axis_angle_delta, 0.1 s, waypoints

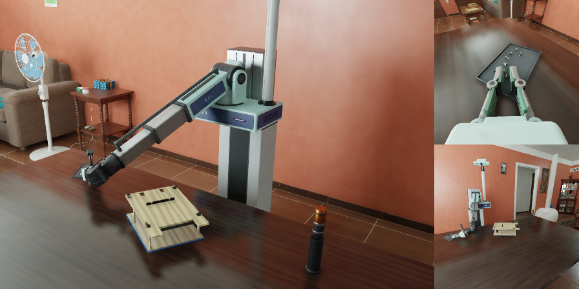R 642 -366 22, -42 -85 -31, -90 44 0, 12. Base. Camera 1731 1055 792, -78 -52 -35, -56 83 3

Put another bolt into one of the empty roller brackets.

position: 0.0 0.0 -0.6; rotation: 0.78 0.20 0.59 0.5
base: 0.0 0.0 0.0
